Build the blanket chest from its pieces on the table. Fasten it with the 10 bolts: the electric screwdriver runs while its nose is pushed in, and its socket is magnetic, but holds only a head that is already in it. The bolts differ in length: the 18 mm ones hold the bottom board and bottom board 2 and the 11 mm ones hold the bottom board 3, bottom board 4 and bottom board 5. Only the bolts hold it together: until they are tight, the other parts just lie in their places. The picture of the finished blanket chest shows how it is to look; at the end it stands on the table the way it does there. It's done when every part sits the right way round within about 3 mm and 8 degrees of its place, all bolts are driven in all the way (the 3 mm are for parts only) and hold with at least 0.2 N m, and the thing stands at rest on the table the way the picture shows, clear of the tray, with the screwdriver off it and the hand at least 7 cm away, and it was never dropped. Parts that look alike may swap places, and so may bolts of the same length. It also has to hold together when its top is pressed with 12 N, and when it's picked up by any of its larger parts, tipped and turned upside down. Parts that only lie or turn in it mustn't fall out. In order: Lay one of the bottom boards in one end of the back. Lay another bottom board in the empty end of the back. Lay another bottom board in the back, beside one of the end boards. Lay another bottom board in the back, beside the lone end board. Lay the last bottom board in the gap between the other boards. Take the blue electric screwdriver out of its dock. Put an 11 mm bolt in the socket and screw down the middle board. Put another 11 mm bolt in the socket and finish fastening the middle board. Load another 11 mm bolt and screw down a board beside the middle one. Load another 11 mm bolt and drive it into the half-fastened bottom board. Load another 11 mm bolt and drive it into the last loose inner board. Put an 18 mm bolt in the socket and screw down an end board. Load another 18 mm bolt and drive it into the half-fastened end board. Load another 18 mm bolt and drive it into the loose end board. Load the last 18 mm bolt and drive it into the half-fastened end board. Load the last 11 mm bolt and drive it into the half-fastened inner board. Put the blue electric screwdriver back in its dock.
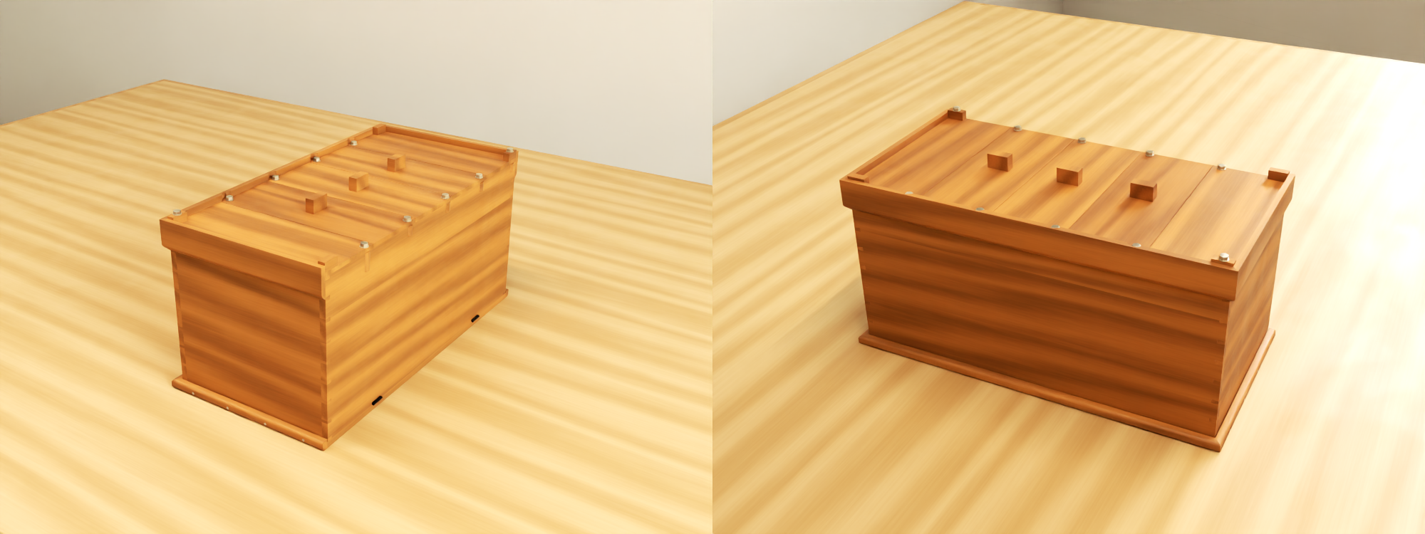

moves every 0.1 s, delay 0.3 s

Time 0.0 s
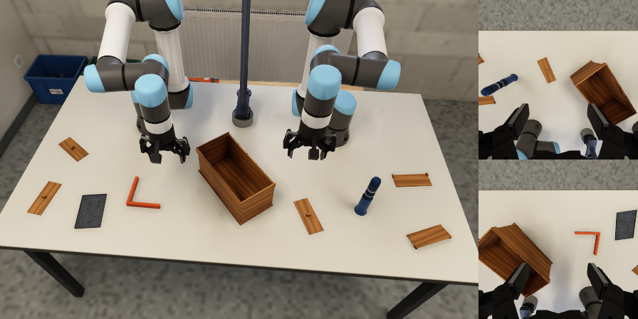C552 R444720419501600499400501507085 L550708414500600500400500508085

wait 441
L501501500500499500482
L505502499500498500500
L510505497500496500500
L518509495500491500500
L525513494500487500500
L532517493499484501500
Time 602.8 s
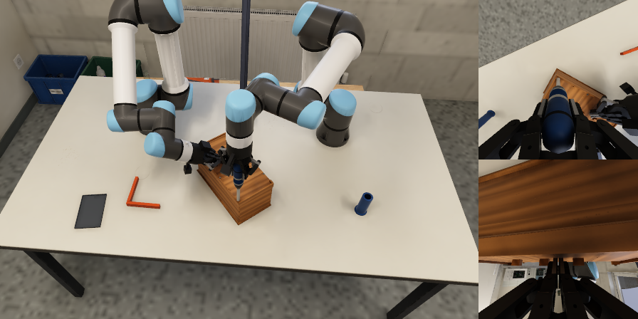C552 R485761453574561527465501594002 L500725411499600498410500544034

hold
L499505500
L499507500
L499508500
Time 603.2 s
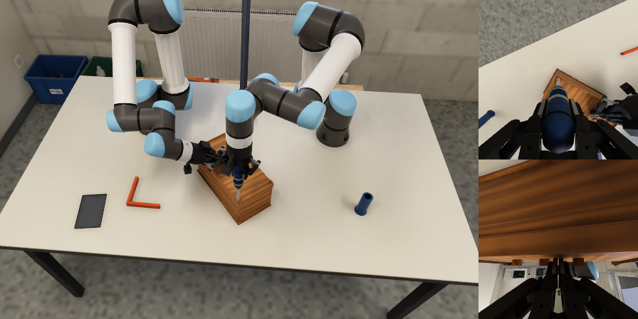C552 R485761453574561527465501594002 L500725411499600498410500544034

hold
L500507500
hold
hold
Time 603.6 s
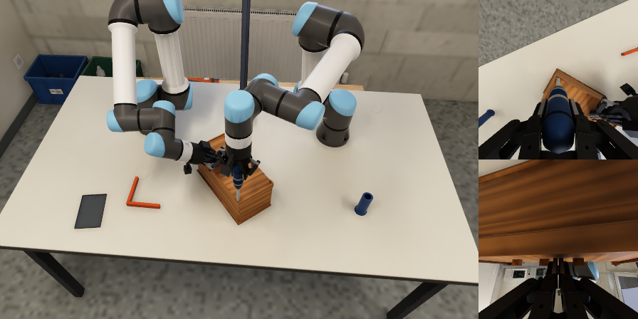C552 R485761453574561527465501594002 L500726411500600498410501544034

hold
hold
hold
hold
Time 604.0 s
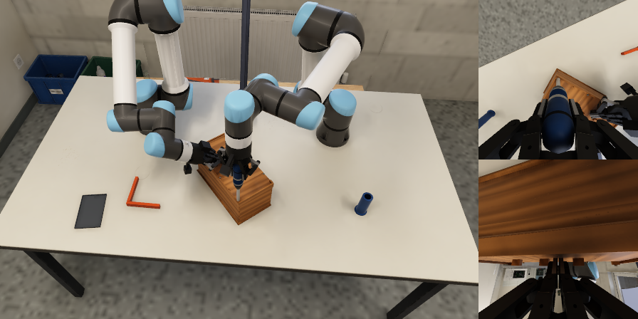C552 R485761453574561527465501594002 L500726411500600498410500544034

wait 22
L500506500
L500502500
L500495500
L500485500
R500502500 L501479500
R500497500 L500479500
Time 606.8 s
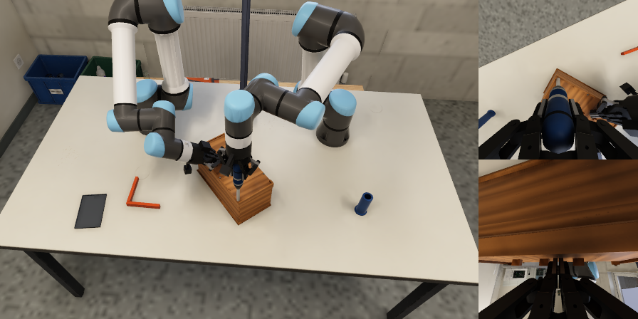C552 R485761453574561527465501594002 L500724411500600498410500544034

R498490498 L499487501
R490483494499500501500 L496493503
R481481488499500502500 L491495507500501500500
R474485483500500502500 L483493511500502500500
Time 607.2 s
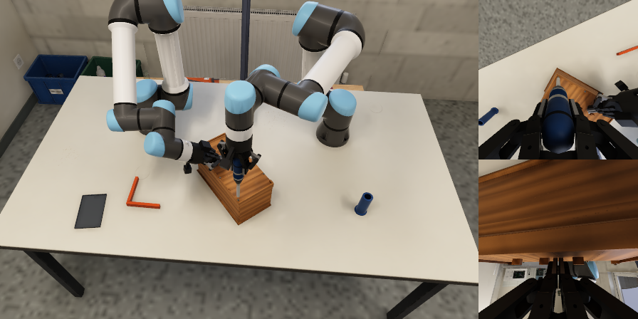C552 R484759453574561527465501594002 L500717411499600498410500544034

R470490480500500502500 L476489516500503500500
R468492479500499502500 L470486520500503500500
R469493479500499503500 L466484523500504500500
R470494479499500503500 L463484525501504500500
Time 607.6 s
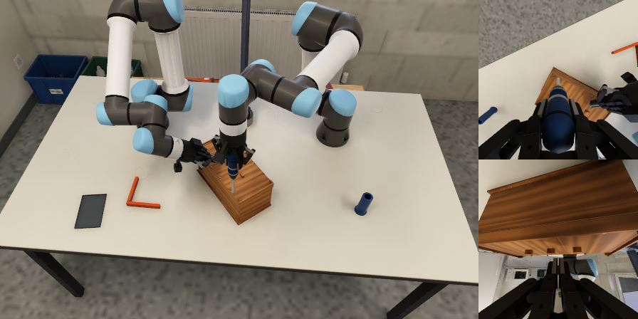C552 R474753446573564525466502594002 L493714415500600498412500547034

R473496481499500502500 L463485525500504501500
R481497487 L464486524500504501500
R489498493500499501500 L466487523500503501500
R495499496 L471489521501503500500
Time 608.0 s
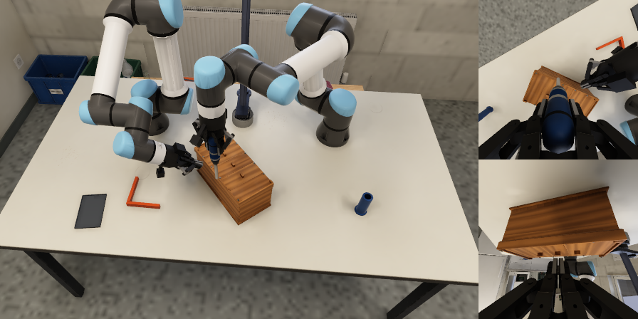C552 R461750437570567525465502594002 L477708426499600498415500552034

L479491516501503500500
L486493512
R500500500 L492495507500501501500
L496497503
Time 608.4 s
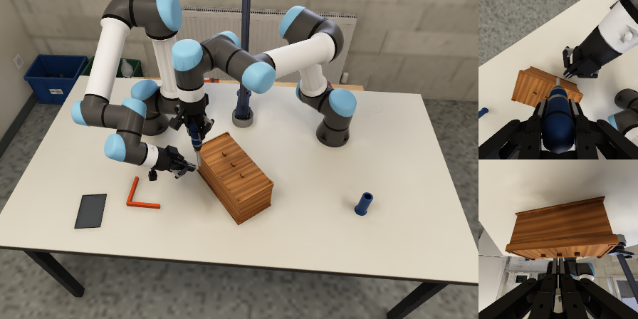C552 R458750435570567525465501593002 L465703435499600499417500556034

hold
hold
hold
hold
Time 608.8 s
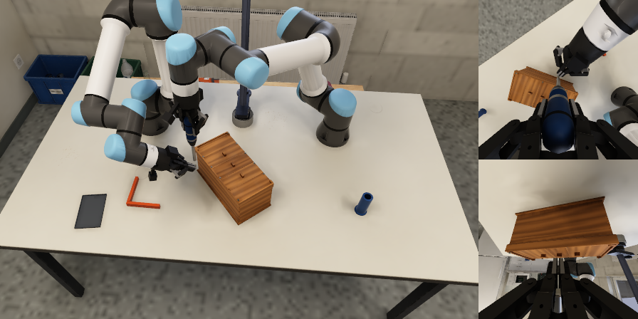C552 R458750435570567525465501594002 L462702437499600499418500557034

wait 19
L500500500500501500500
L500504500500504500500
L499507500500506500500
L499507500500506500500
L500506500500506500500
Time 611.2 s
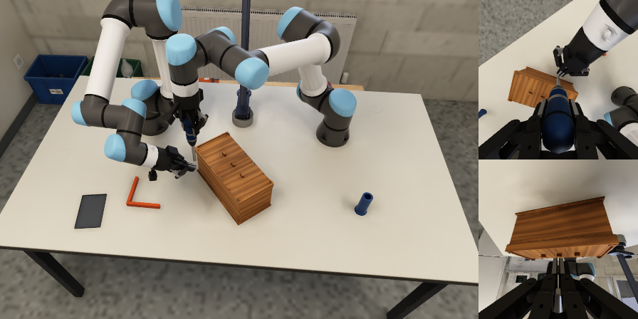C552 R458750435570567525465501594002 L462703437498600499419500559034

L501505500500505500500
L501504500500505500500
L500504500500505500500
R500499500 L500503500500504500500
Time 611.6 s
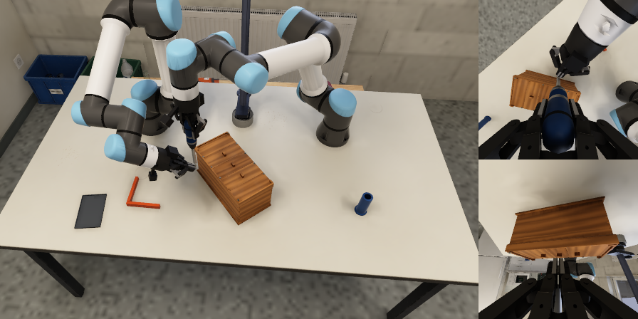C552 R458750435570567525465501594002 L462706436498600499425500566034

L500502500500503500500
L500501500500502500500
L500501500
L500501500
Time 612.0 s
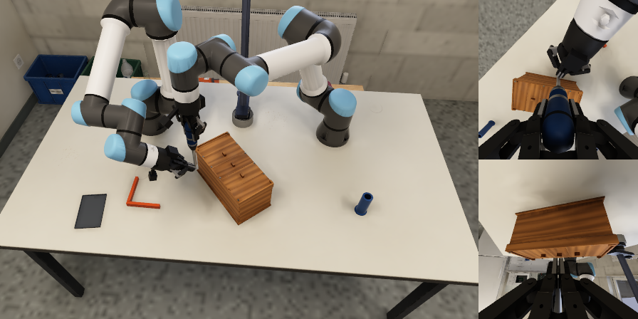C552 R458749435570567525465501594002 L462708437498600499429500570034

hold
L499500501
L499501501
hold
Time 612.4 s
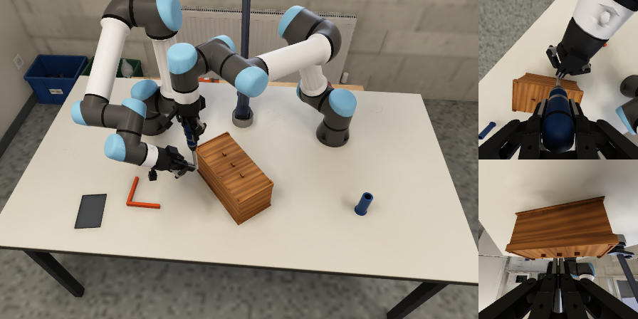C552 R458749435570567525465501594002 L462708436498600499429500571034

hold
hold
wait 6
L501500500
hold
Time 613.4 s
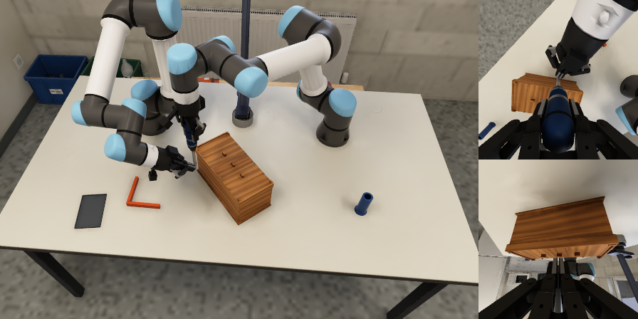C552 R458749435570567525465501594002 L462709437498600499429499571034

L501501499
hold
hold
L500500500499498500500
L499500500499496500500
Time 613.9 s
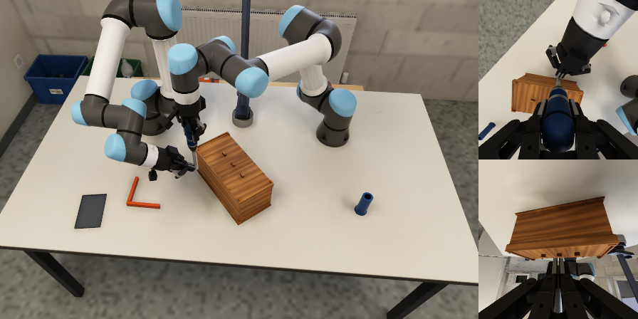C552 R458750435570567525465501594002 L462709436498600499429499571034

L499500500500494500500
L500500500500493500500
L500500500500498500500
L500500500500505500500
